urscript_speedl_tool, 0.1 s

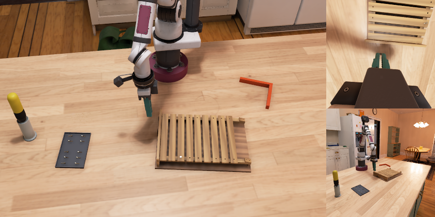R -47 896 808, 9 100 -1, -5 0 -100, 6. Camera 995, 0 74 68, 100 0 0

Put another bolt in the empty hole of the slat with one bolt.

speedl(in_tool([0.182, -0.065, 0.010, 0.08, 0.66, 0.01]), a=5)
rq_move(239)
